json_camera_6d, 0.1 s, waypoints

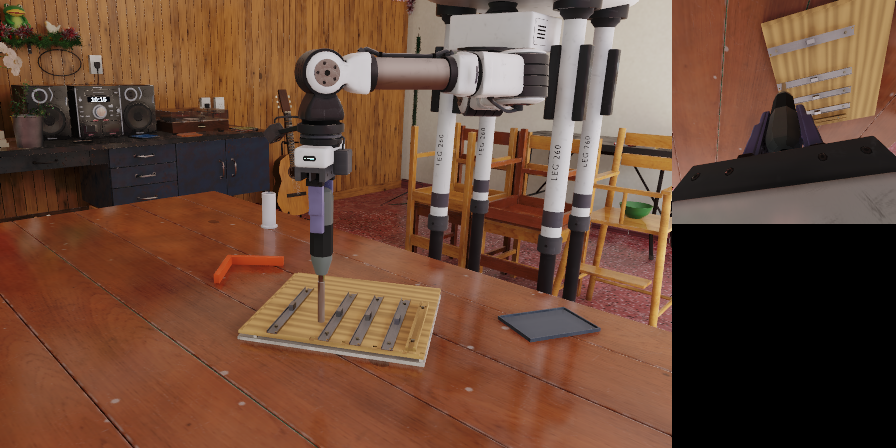R -23 -4 863, 0 96 26, 27 -25 93, 34. Base. Camera 439, 2 -96 -27
{"arm": {"position": [-0.023, -0.004, 0.863], "rotation": [-0.964, -0.072, 0.255, 0.265, -0.254, 0.930], "gripper": 0.034}, "base": [0.000, 0.000, 0.000]}

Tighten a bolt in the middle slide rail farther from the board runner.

{"arm": {"position": [-0.015, 0.002, 0.862], "rotation": [-0.964, -0.063, 0.258, 0.265, -0.251, 0.931], "gripper": 0.000}, "base": [0.000, 0.000, 0.000]}
